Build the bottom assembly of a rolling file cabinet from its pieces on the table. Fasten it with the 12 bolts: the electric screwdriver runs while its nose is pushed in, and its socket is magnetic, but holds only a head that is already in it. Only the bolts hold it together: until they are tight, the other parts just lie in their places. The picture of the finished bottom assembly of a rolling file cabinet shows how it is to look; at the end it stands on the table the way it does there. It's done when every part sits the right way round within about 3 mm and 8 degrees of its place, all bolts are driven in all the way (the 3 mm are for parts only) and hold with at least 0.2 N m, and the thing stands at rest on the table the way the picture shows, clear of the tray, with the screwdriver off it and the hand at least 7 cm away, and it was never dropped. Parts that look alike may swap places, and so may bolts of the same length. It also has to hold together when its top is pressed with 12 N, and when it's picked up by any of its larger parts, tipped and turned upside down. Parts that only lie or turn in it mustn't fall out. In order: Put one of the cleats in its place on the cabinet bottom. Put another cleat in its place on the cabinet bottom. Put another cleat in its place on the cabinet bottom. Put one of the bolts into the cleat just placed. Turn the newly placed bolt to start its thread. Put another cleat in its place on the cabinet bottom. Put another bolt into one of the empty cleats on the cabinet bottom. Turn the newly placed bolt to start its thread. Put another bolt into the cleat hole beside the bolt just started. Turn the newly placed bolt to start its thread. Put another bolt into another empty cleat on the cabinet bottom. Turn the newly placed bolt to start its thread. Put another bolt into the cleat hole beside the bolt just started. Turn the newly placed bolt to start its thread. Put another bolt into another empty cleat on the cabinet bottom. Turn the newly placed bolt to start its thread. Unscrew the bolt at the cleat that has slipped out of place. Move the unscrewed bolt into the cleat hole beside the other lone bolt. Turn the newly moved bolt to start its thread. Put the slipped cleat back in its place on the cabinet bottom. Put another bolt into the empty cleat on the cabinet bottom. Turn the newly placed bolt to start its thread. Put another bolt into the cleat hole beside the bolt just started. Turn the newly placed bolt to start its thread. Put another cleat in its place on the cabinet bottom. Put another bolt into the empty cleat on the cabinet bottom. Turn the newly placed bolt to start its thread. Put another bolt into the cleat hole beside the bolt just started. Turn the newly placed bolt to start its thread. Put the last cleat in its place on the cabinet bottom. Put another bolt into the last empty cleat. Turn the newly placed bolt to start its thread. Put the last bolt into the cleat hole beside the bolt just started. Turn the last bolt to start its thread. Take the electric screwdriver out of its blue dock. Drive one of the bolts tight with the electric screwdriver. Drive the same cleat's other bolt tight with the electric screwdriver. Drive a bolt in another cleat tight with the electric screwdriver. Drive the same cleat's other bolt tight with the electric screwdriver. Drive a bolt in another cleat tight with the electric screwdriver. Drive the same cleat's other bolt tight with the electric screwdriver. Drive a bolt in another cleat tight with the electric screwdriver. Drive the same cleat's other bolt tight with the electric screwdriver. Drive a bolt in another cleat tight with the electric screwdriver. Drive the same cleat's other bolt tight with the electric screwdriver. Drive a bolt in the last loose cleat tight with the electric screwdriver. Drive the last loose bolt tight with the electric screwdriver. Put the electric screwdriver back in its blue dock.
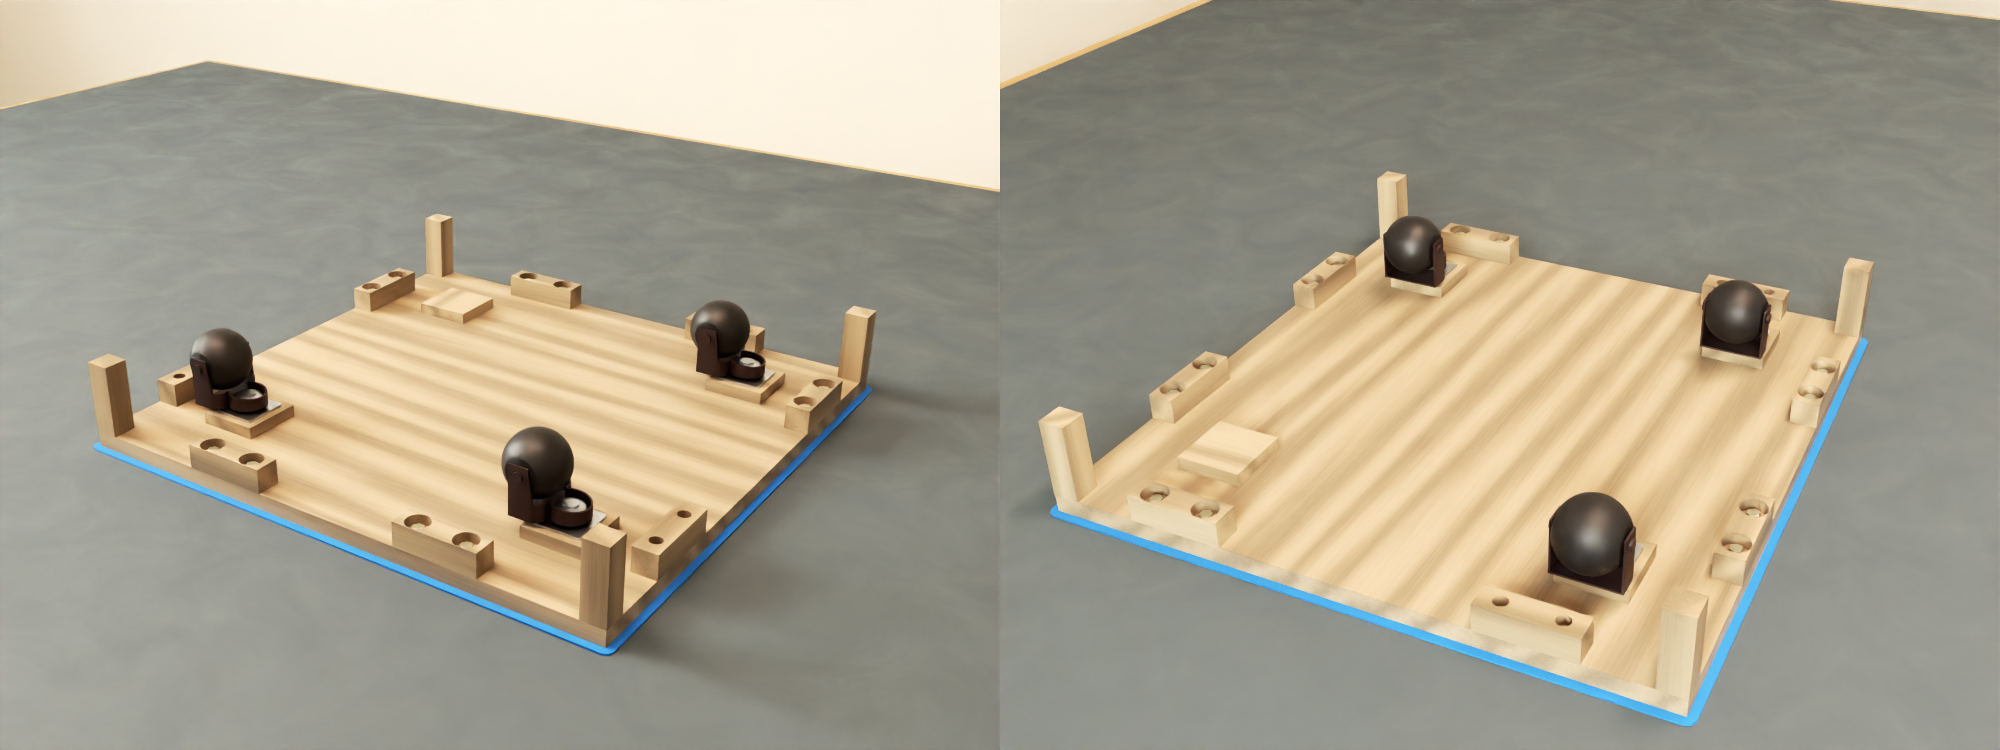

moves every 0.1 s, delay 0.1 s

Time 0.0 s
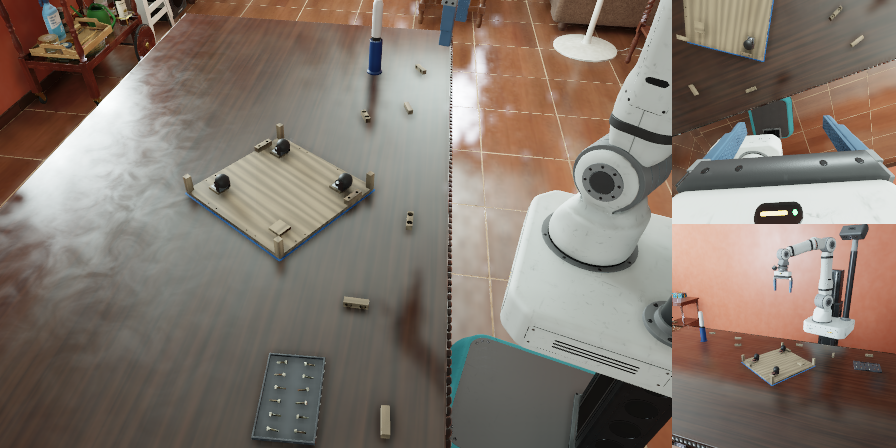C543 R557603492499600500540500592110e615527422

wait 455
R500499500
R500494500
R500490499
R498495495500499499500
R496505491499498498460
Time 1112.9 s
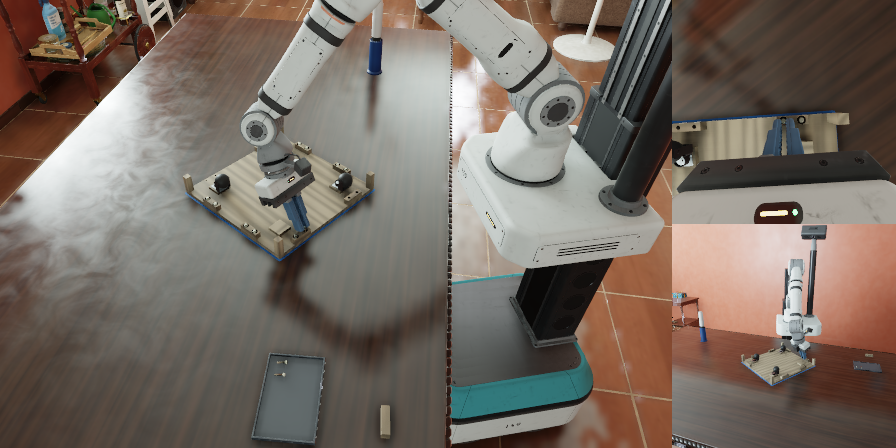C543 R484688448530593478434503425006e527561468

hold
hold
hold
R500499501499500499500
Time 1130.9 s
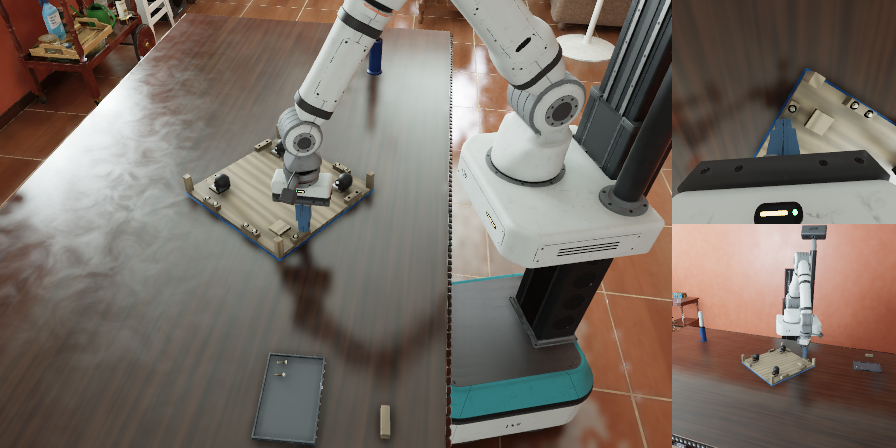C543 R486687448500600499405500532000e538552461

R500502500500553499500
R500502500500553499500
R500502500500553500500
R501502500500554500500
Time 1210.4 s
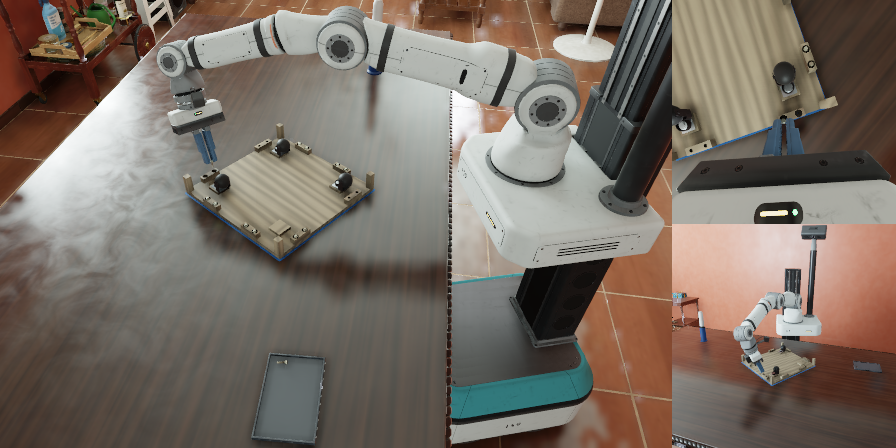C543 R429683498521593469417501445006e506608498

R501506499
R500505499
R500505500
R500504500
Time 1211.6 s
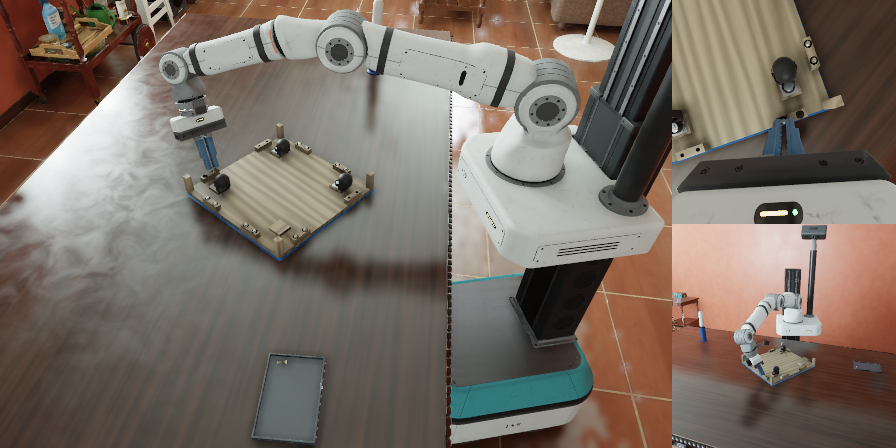C543 R429687498521593469417501445006e505609498

R500502500
R501501500
hold
hold
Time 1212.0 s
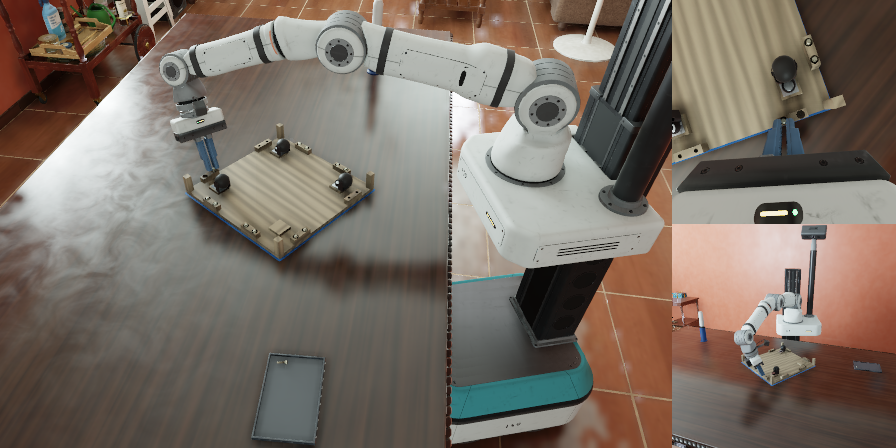C543 R429688498521593469417501445006e505609498

hold
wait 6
R500500500500500500507
hold
hold
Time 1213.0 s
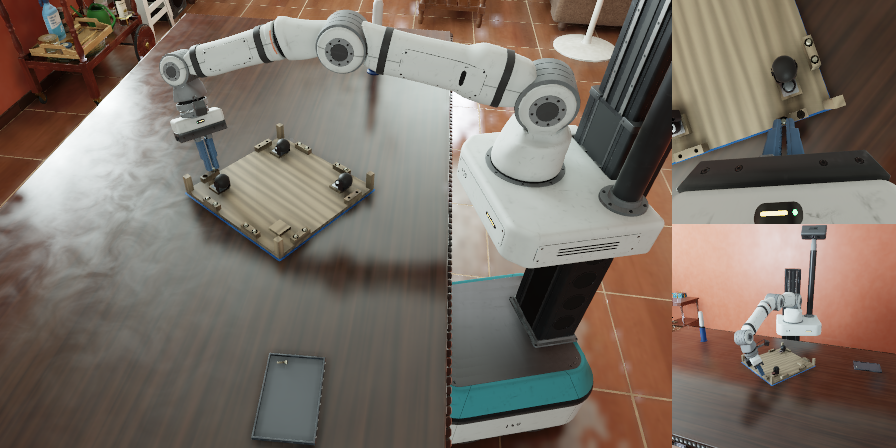C543 R429688498521593469417501445010e505610498

hold
hold
hold
hold
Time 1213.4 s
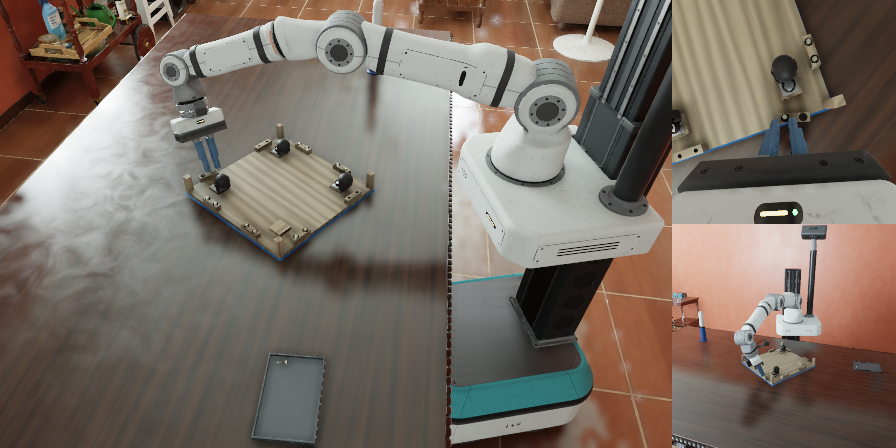C543 R429688498521593469417501445013e505610498

hold
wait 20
R500499500500500500503
R500497500501501501500
R500495500502502501500
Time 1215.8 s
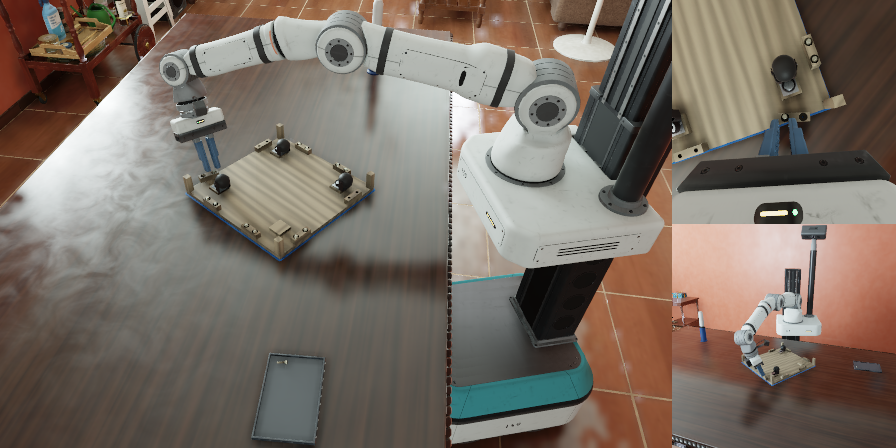C543 R429688498521593469416501445015e506609498

R500495499503504502500
R500498499504507503500
R501498499506509504500
R501498499508510504500
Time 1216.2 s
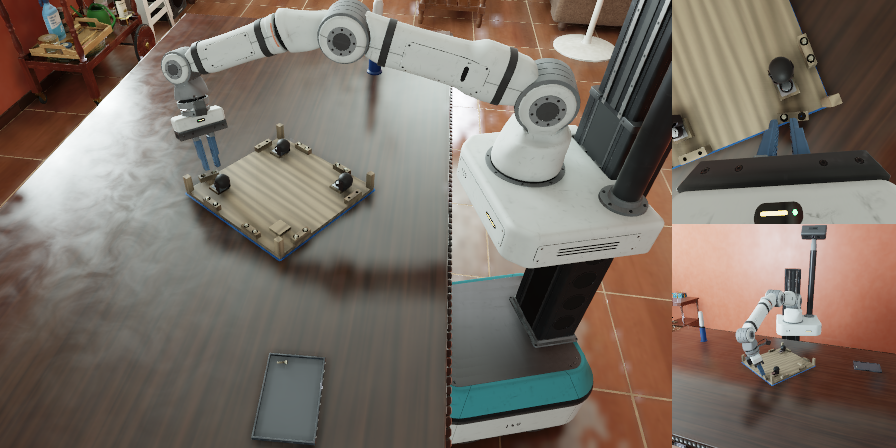C543 R429687498515595473412500452016e508599496

R501498498509512504500
R501499498510513504500
R501498498510512504500
R501499498509511503500
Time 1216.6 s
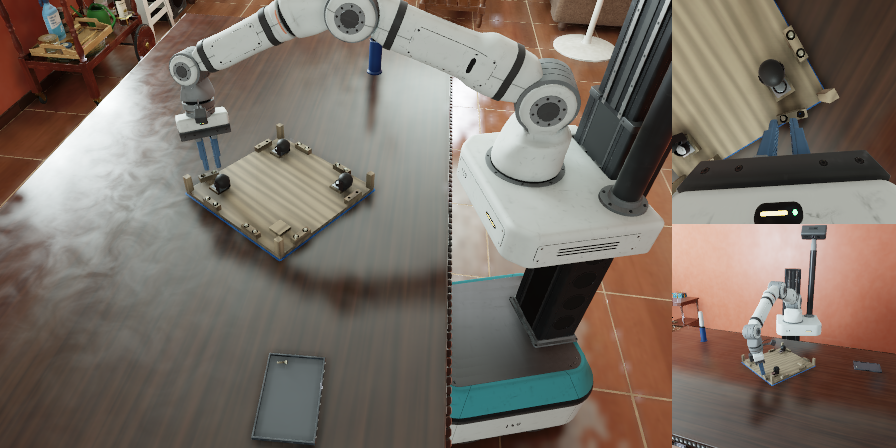C543 R430686497506599484405500468016e511588492

R501499499508510502500
R501499500507508502500
R501499500506507502500
R501499500505506501500
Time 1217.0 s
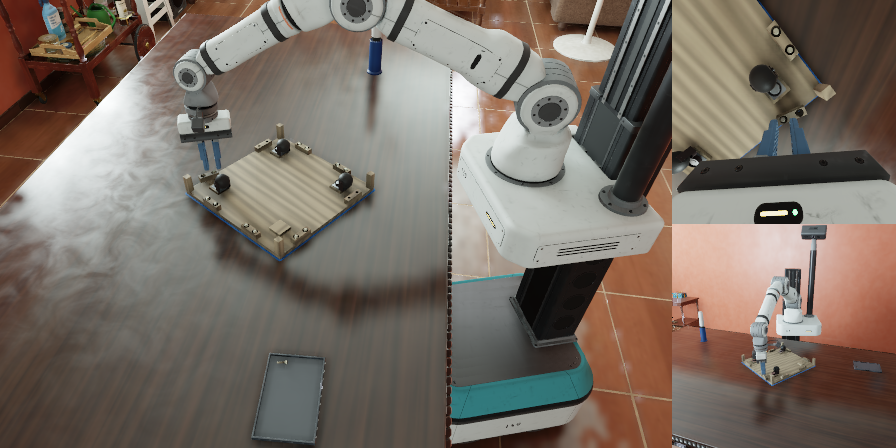C543 R430686497501600495402500481016e512584489

R501499499504504500500
R501499499502505500500
R501500500501519500500
R500500500501534500500
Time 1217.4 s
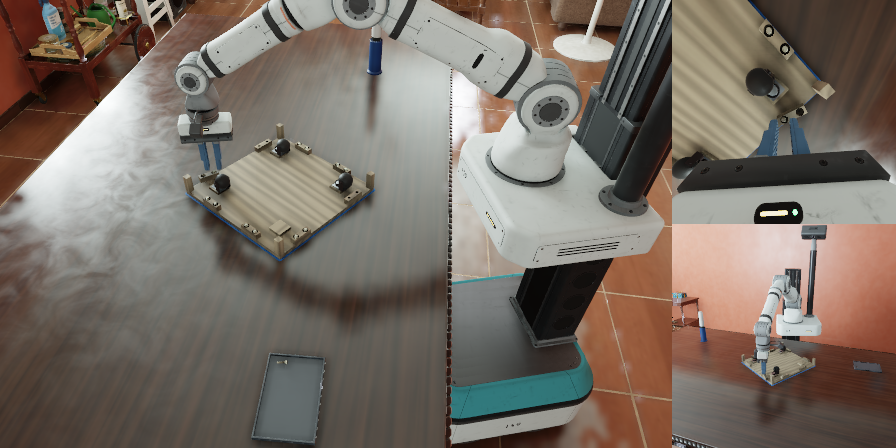C543 R430685497500600499400500492016e513583488

R500500500500541500500
R500500500500540500500
R500500501500525500500
R500500500500509500500
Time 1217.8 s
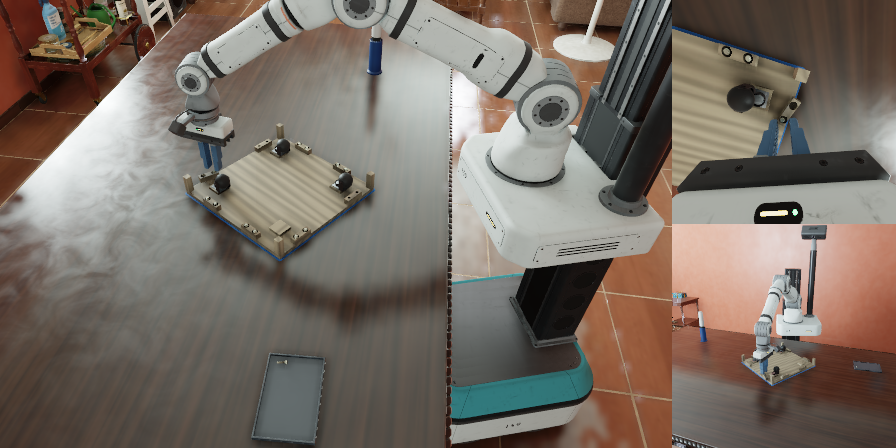C543 R431685497500600500411500546016e513583487

hold
hold
hold
hold
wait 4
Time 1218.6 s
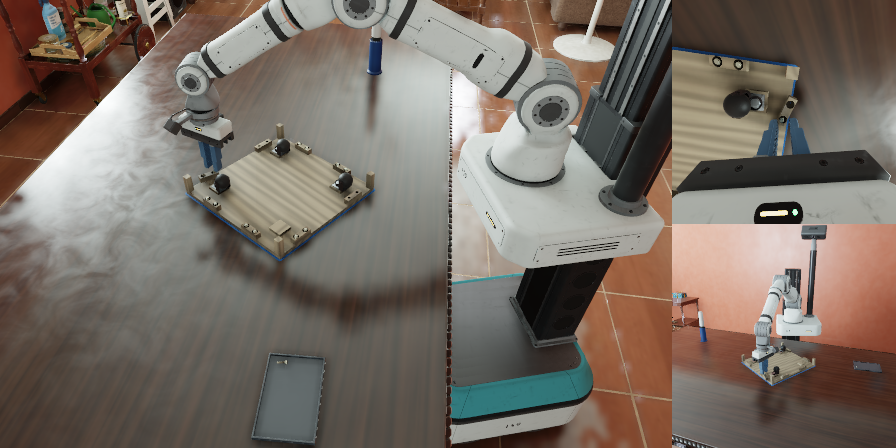C543 R431685497500600499412500548016e513583487

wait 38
R500500500500500500494
R500500498
R501501496
R501502496500500500497
R501502499
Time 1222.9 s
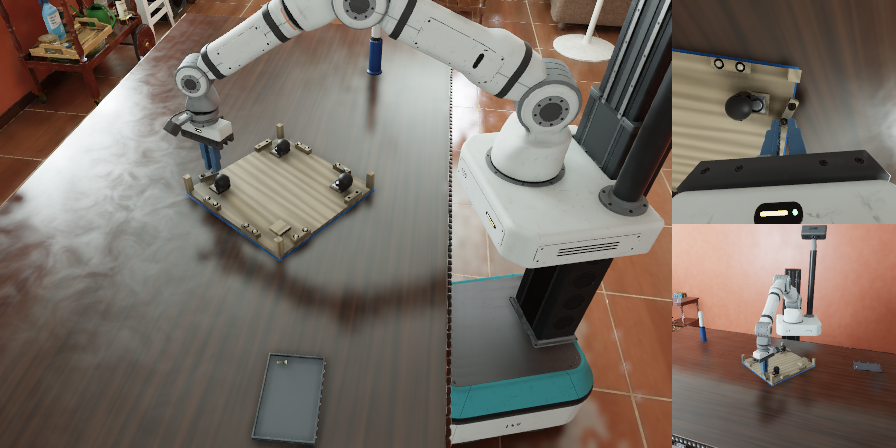C543 R431686496500600499412500548006e513583487

R500502500500500500497
R500502501
hold
R500501500
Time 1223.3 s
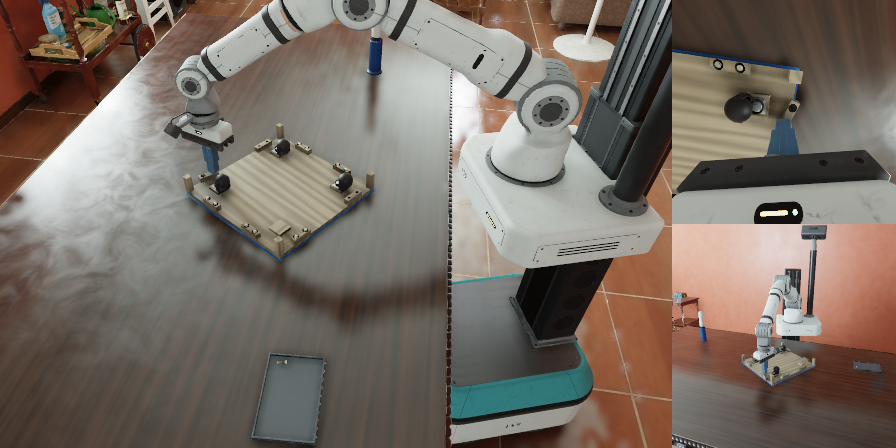C543 R431687496500600499412500548000e512583487

R500502500
R500500500
hold
hold
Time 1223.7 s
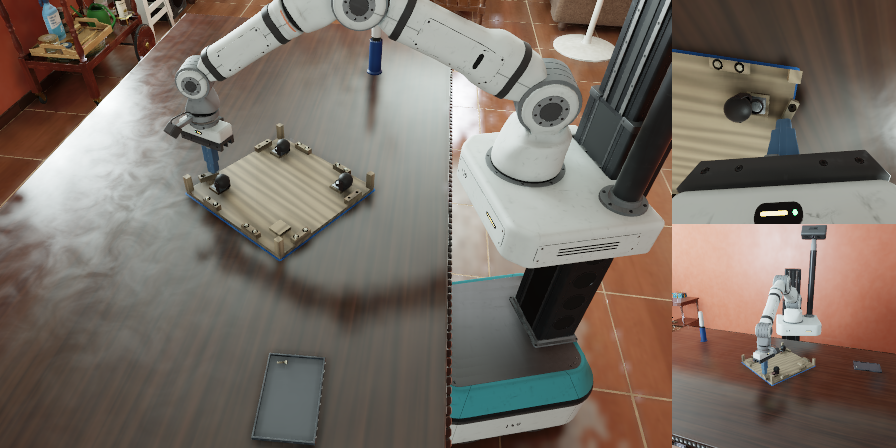C543 R431687496500600499412500548000e512584487

hold
hold
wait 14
R500501500
R499502501
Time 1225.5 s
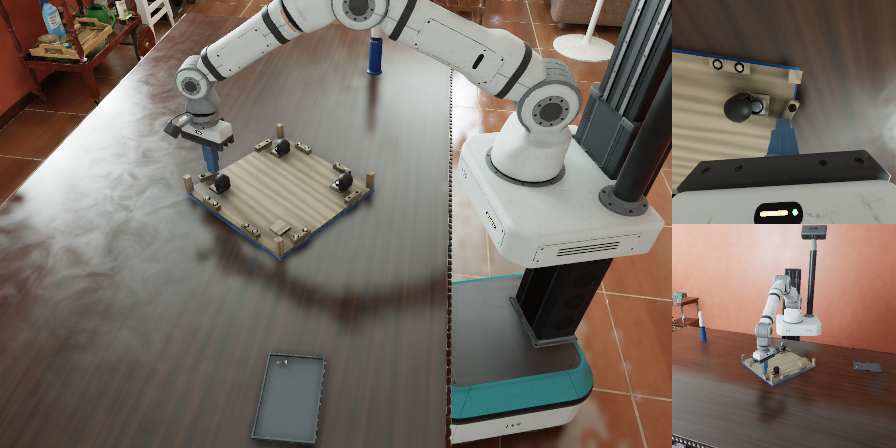C543 R431687496500600499412500548000e512584487

R498502502
hold
R499502501500498500500
R499502500500483500500
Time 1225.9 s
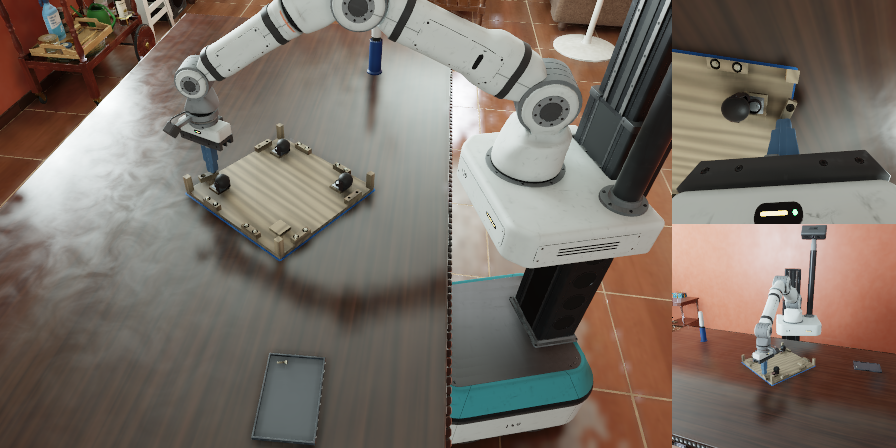C543 R430687496500600499412500548000e512584487

R500502500500465500500
R500502500500456500500
R500502500500454500500
R500502501500454500500
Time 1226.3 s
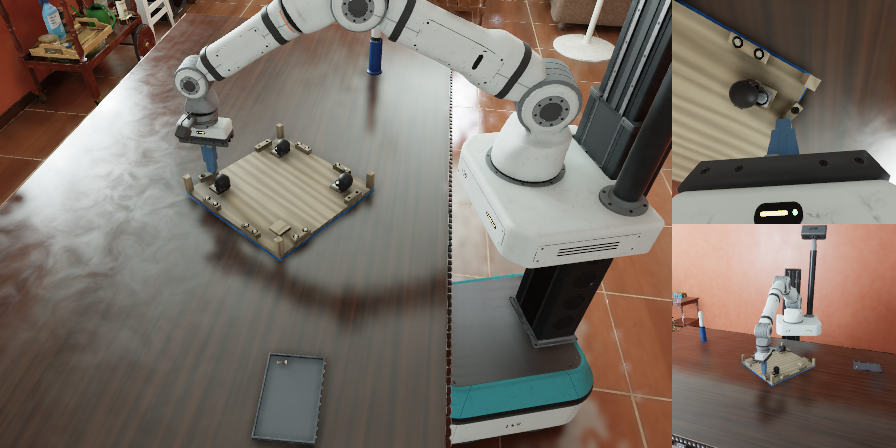C543 R430687496500600499400500500000e512584487

R500502501500453500500
R500502501500453500500
R500503500500454500500
R501503500500454500500
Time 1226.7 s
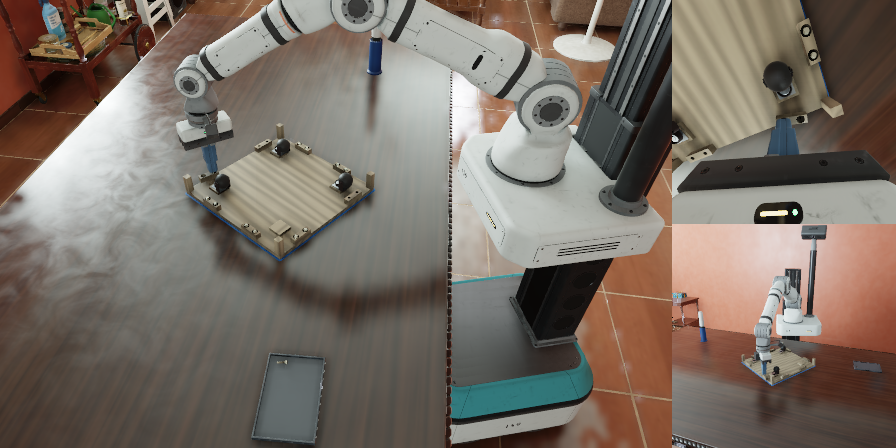C543 R429687496500600500423500436000e512585487

R501502500500456500500
R501502500500471500500
R502502500500488500500
R502502500500496500500
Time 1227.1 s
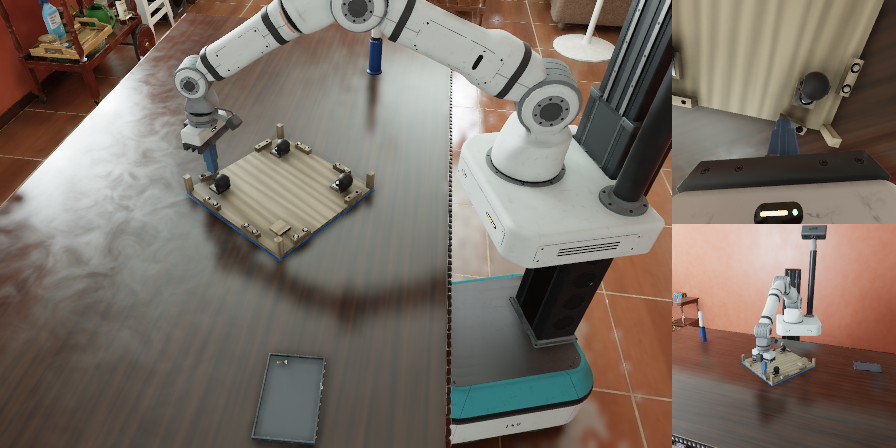C543 R430687496500600500464500407000e512584487

R501502500500497500500
hold
hold
hold
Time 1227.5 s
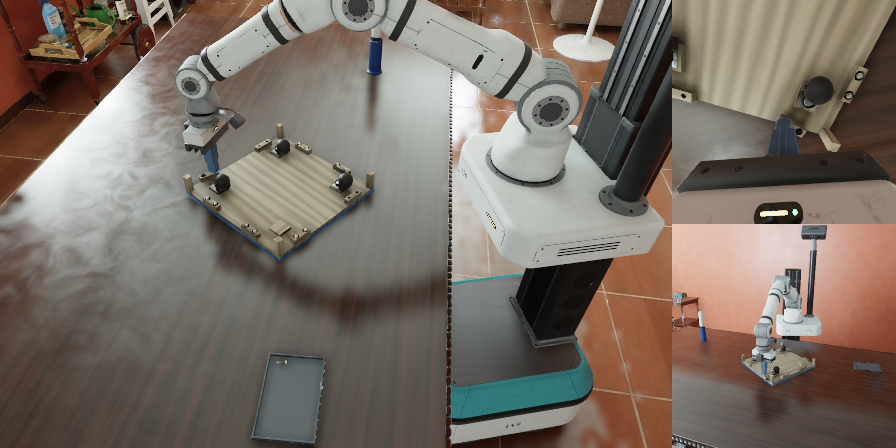C543 R430687496500600500467500405000e512584487

hold
hold
hold
hold
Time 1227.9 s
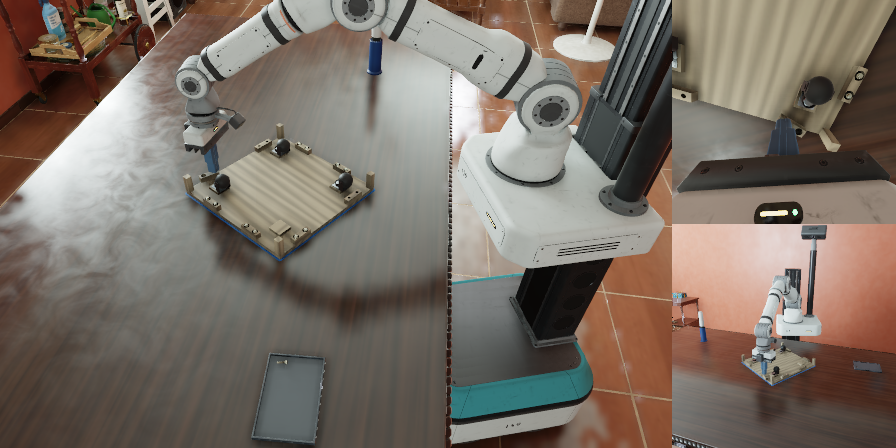C543 R430687496500600500467500405000e512584487

hold
hold
hold
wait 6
R499502501
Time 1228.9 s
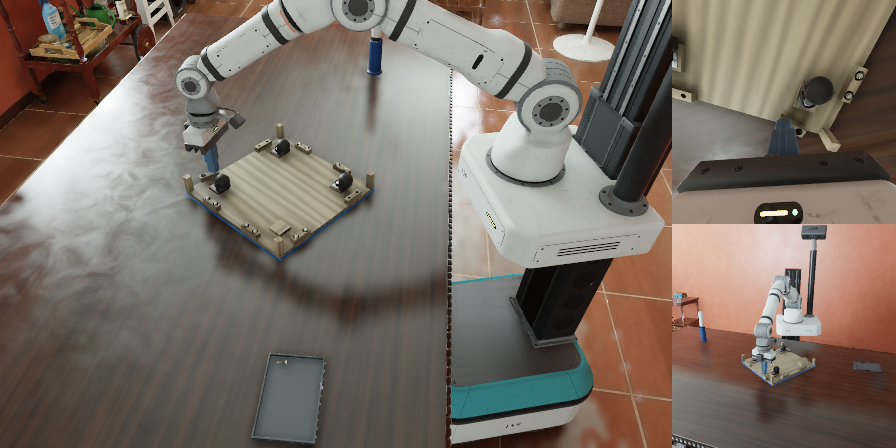C543 R430687496500600500467500405000e512584487

R499501501500514500500
R499501500500535500500
R500501500501549500500
R500501500501553500500
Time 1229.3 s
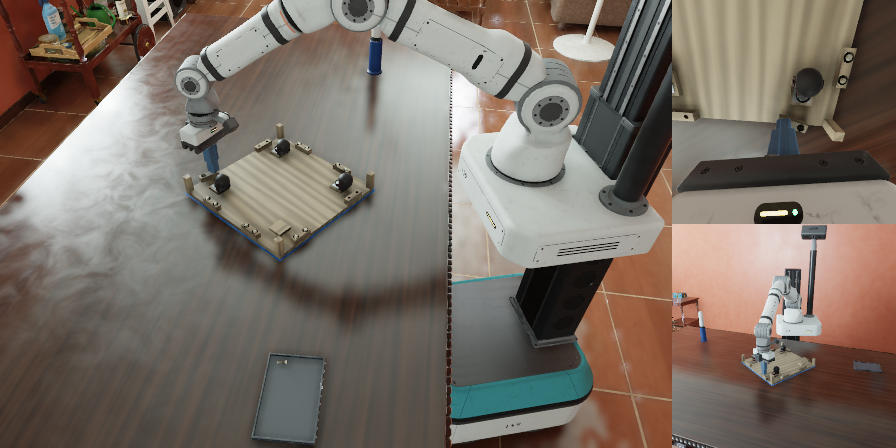C543 R430687496500600500432500427000e512584487

R500501500500553500500
R499501500500553500500
R499501500500554500500
R499501500500554500500
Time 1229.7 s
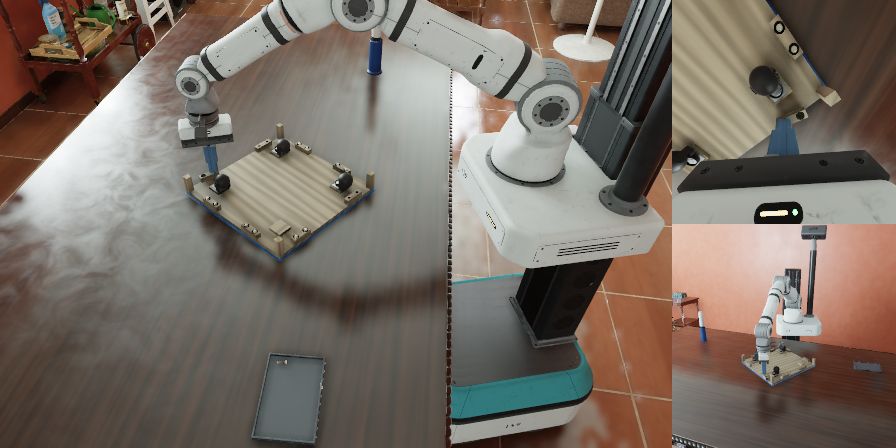C543 R430687497500600500400500495000e512584487

R500501500500554500500
R500501500500554500500
R499501500500501500500
hold
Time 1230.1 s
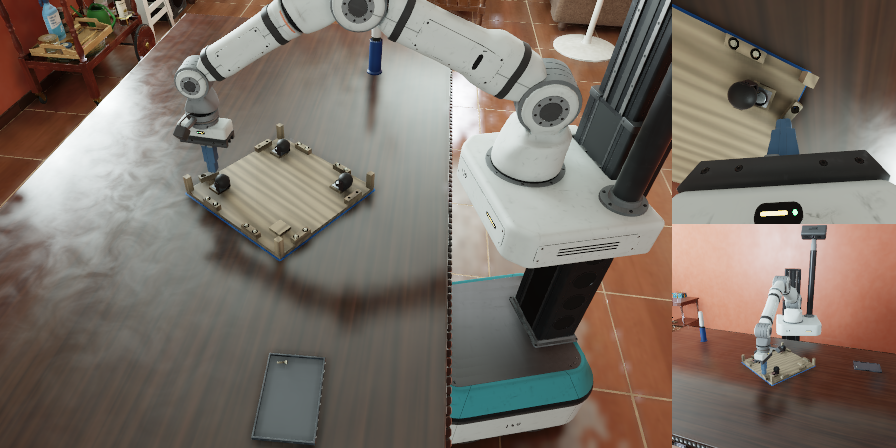C543 R430687497500600500402500522000e512584487

hold
hold
hold
hold
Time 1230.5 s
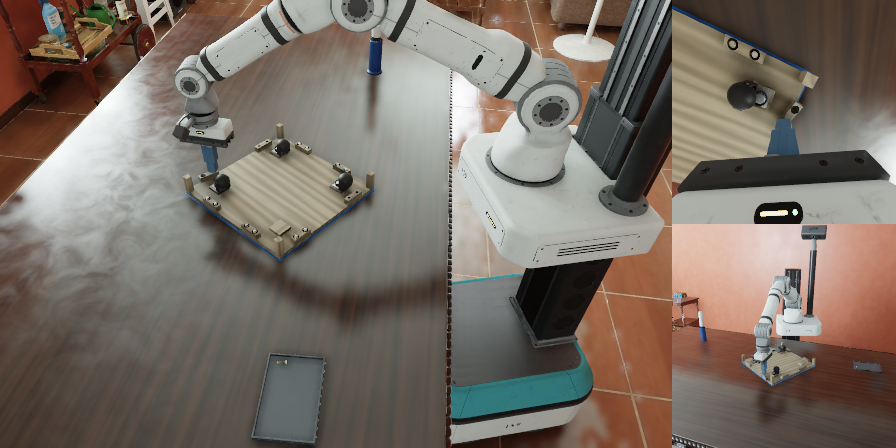C543 R430687497500600500403500523000e512584487

hold
hold
hold
hold
hold
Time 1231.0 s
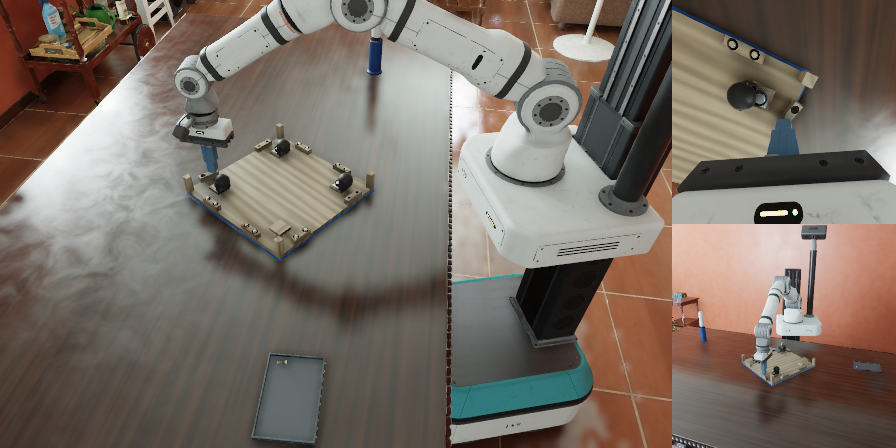C543 R430687497500600500403500523000e512584487

hold
hold
hold
hold
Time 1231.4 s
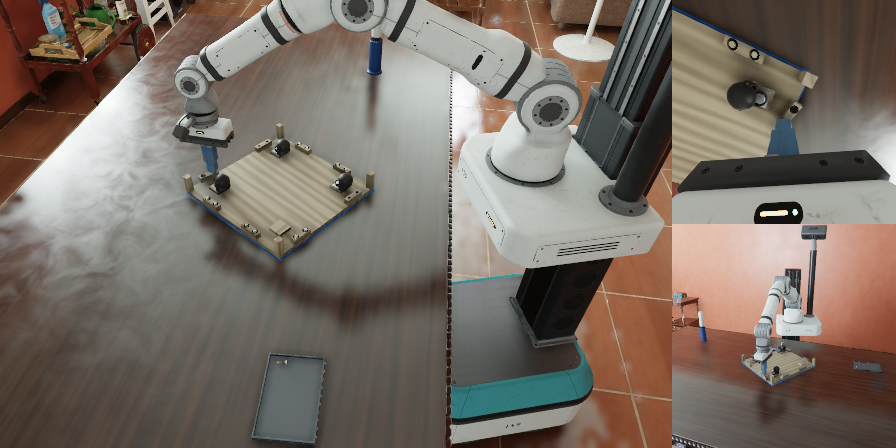C543 R430687497500600500403500523000e512584487

hold
hold
R500499500500500500514
hold
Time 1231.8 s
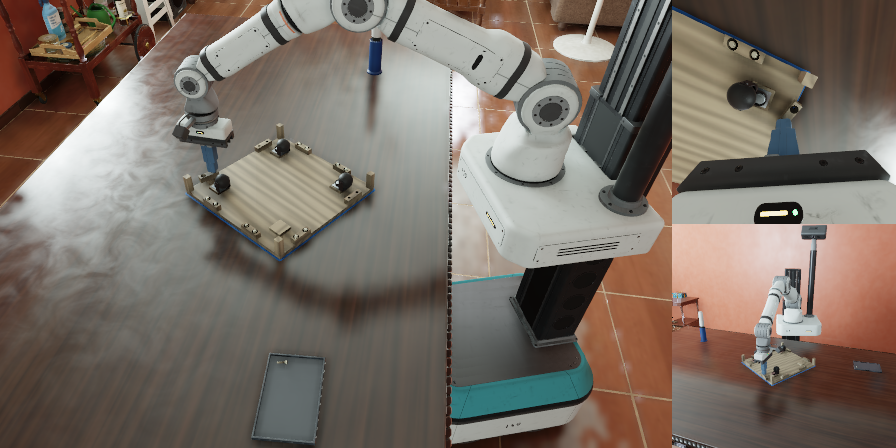C543 R430687497500600500403500523000e512584487

hold
hold
hold
hold
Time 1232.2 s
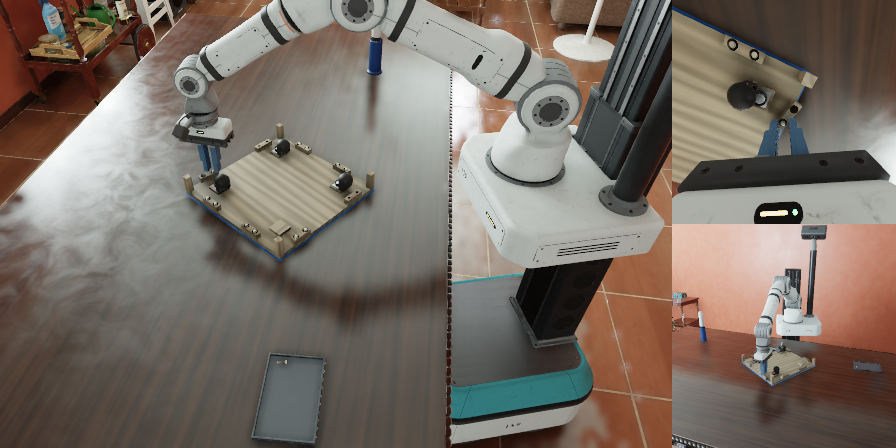C543 R430687497500600500403500523014e512584487

hold
R501501500
R501503500
hold
hold
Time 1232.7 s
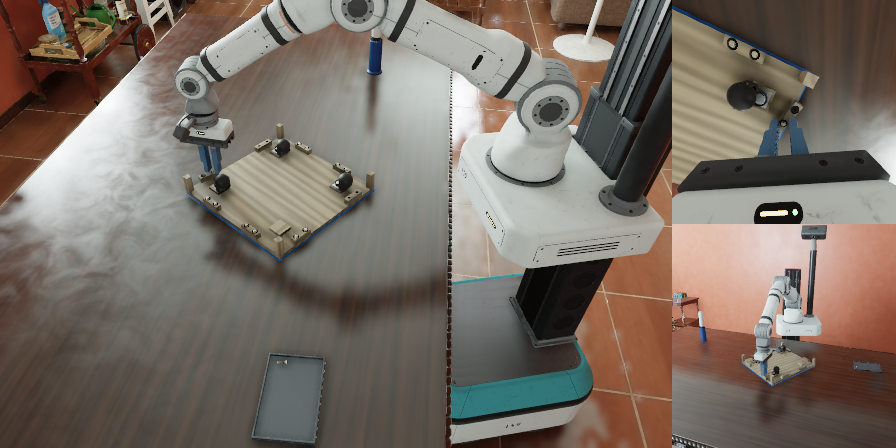C543 R430688497500600500403500523014e512585487

R500499500500500500495
hold
R500500500500500500495
R500500500500500500497
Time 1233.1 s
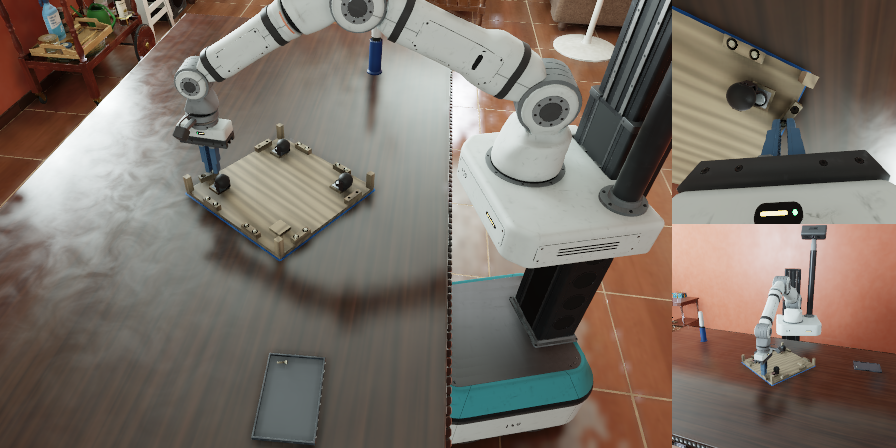C543 R430687497500600500403500523008e512585487

hold
hold
hold
R500500500500500500497
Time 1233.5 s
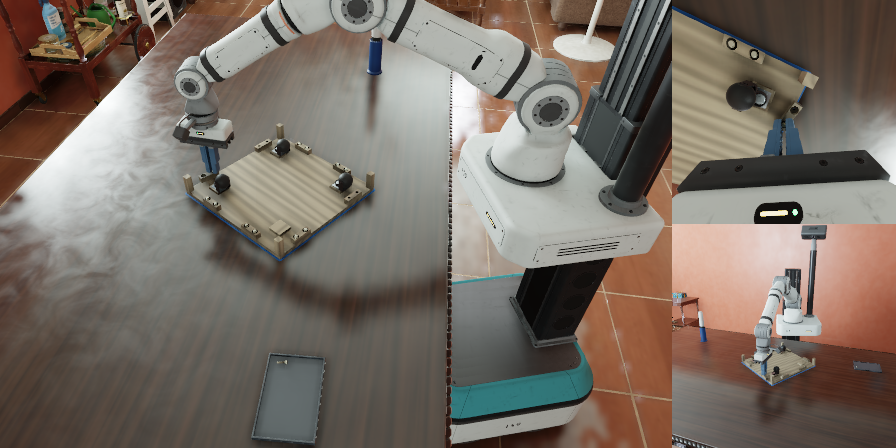C543 R430687497500600500403500523005e512585487

hold
hold
R500500500500500500504
hold
hold
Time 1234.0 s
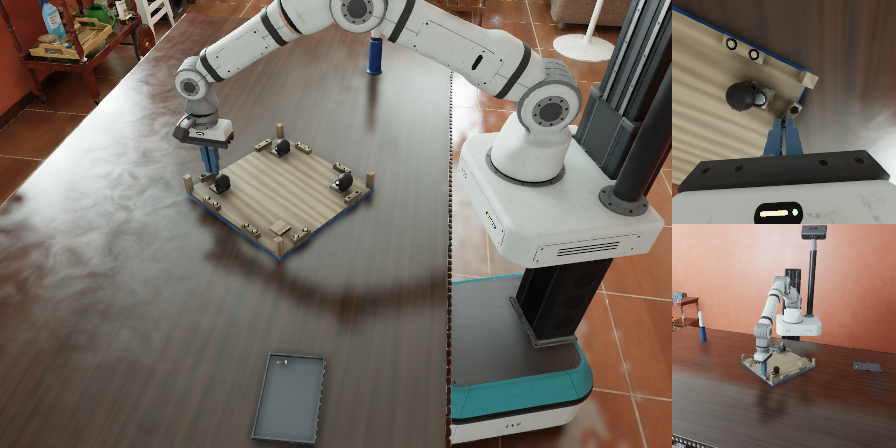C543 R430687497500600500403500523005e512585487

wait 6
R500499500
hold
R500498500
hold
hold
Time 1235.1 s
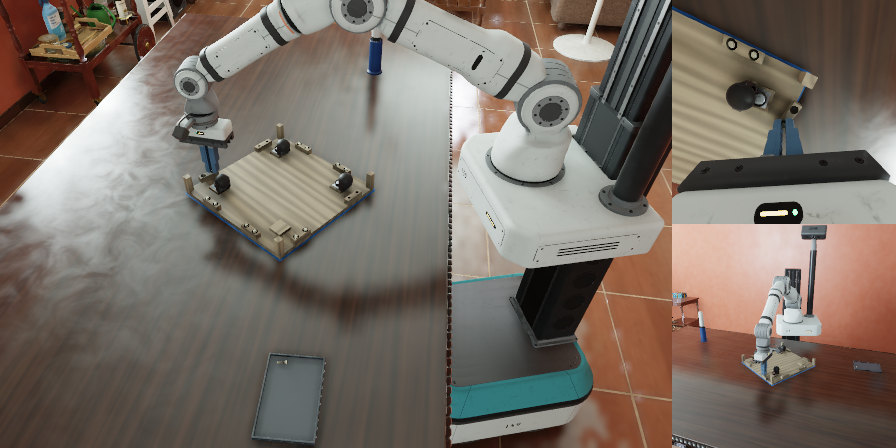C543 R430687497500600500403500523005e512585487

R501499500
hold
hold
hold
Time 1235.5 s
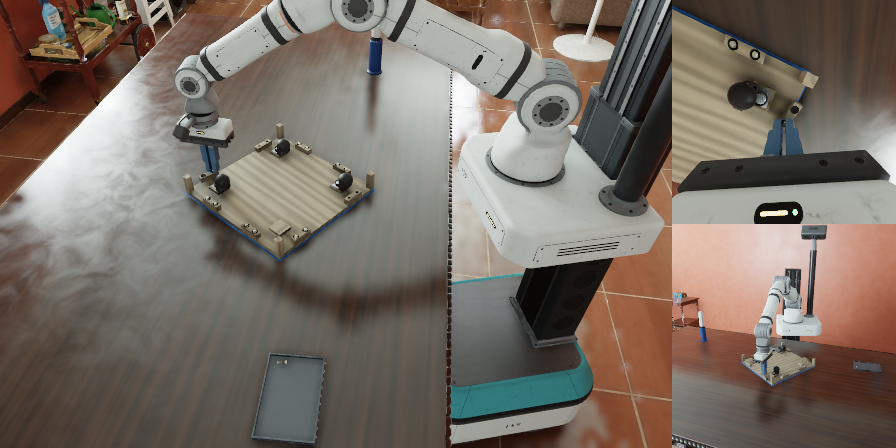C543 R430687496500600500403500523005e512584487

hold
hold
hold
hold
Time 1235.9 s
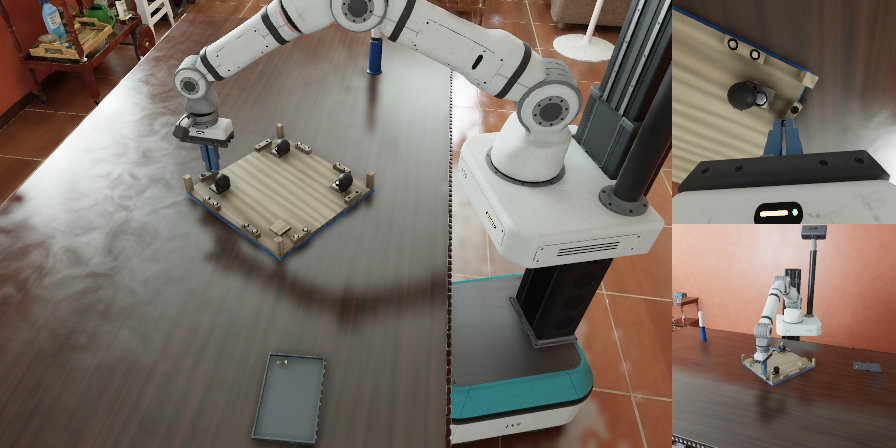C543 R430687497500600500403500523005e512584487

hold
hold
hold
hold
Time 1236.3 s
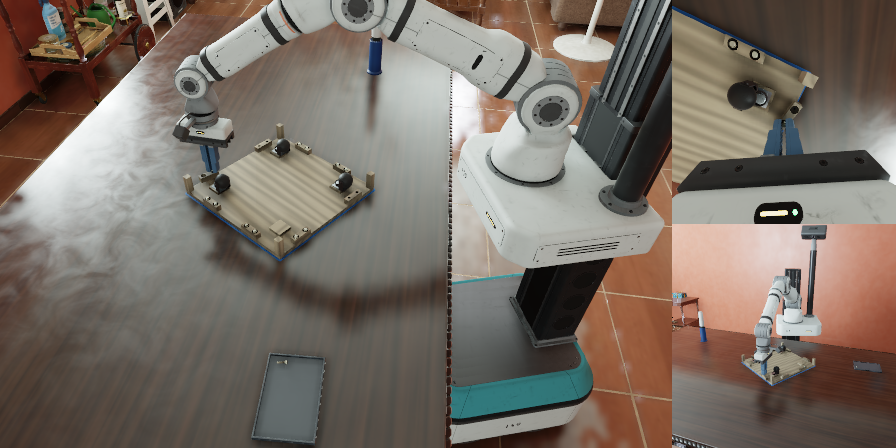C543 R430687497500600500403500523005e512584487

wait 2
R500500500
R500501500500500500514
R500501500500500500508
hold
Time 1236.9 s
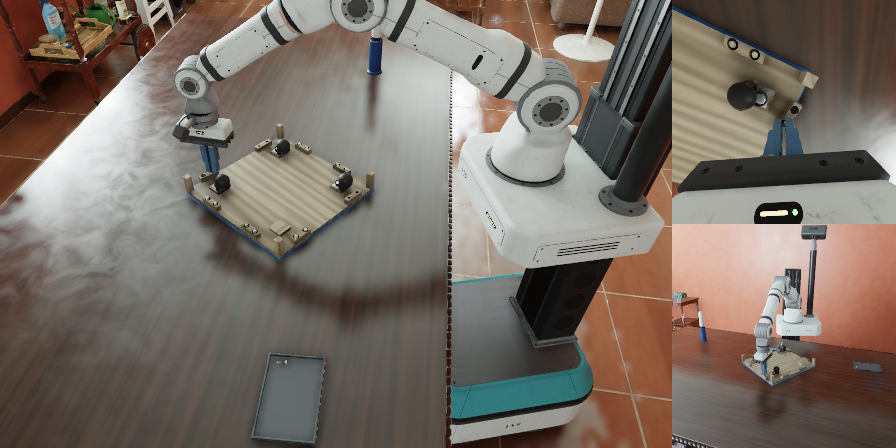C543 R430687497500600500403501523010e512585487

hold
hold
hold
hold
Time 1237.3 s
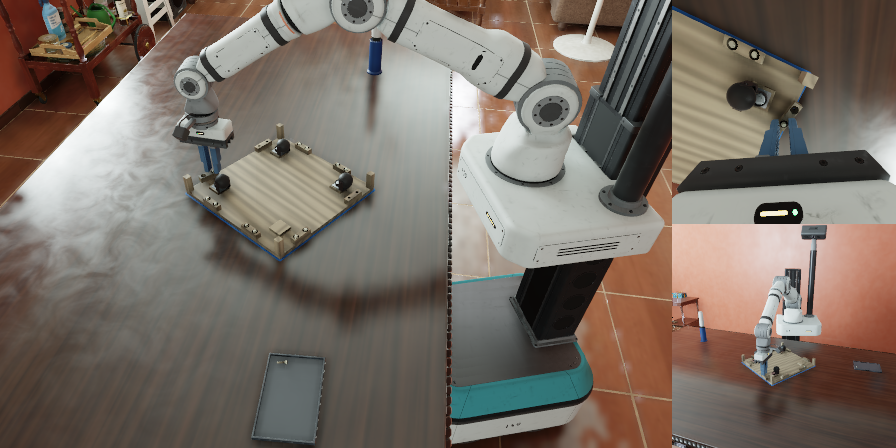C543 R430687496500600500403500523013e512585487

hold
hold
hold
hold
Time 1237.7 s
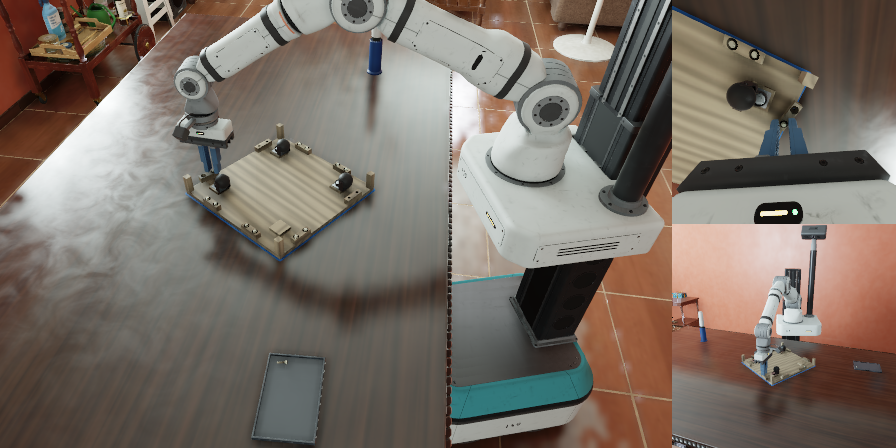C543 R430687497500600500403500523013e512585487

R500499500500501500503
R500498500500502500500
R500496500500504500500
R501496500500507500500
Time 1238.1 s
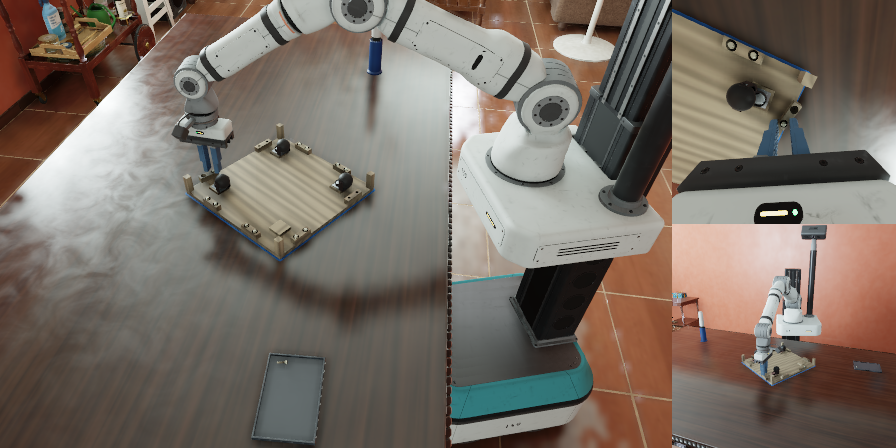C543 R430687496500600500403501526016e512584487

R501497501500510500500
R500498501500511500500
R500499500500511500500
R500499500500510500500
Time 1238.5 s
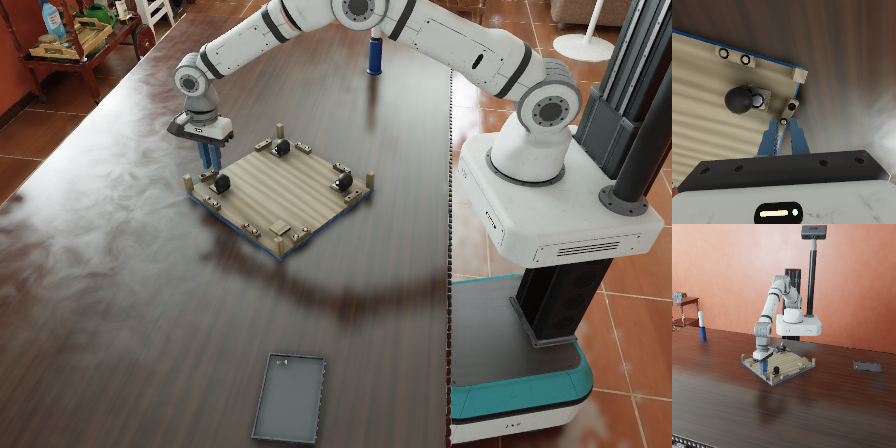C543 R430686497500600500409501540016e512584487

R500499500500508501500
R500500500500506501500
R500500500500504500500
hold
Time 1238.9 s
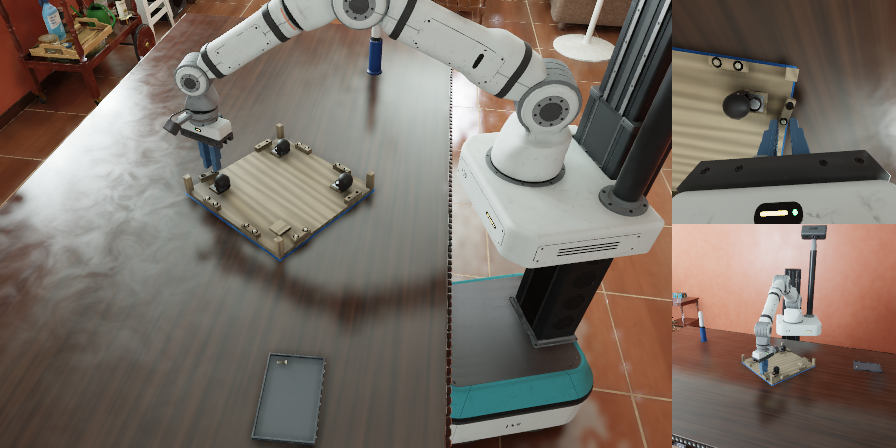C543 R430686497499600500413500548016e512583487

hold
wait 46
R500500500500500500494
R501501500
R501501501500500500494
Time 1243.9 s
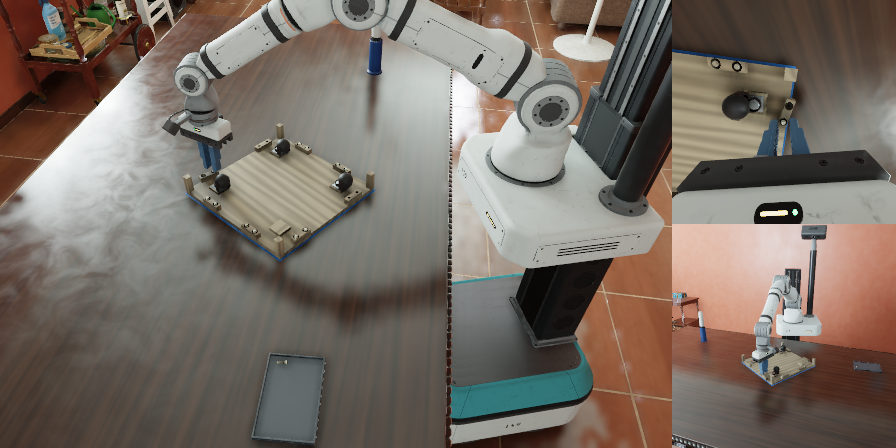C543 R430686497500600500413500549016e512584487

R501501501
R500502501
R500502500
R500501500500500500496
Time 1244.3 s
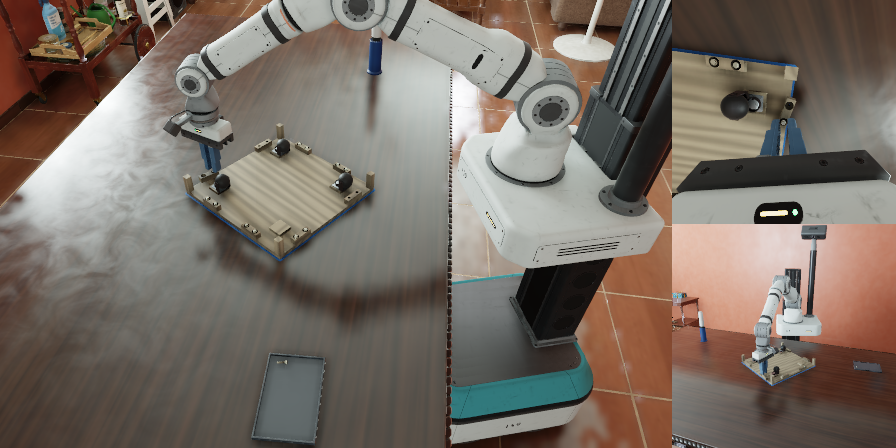C543 R430687497500600500413500549009e512584488

hold
R500501500
R500501500500500500497
R500501500
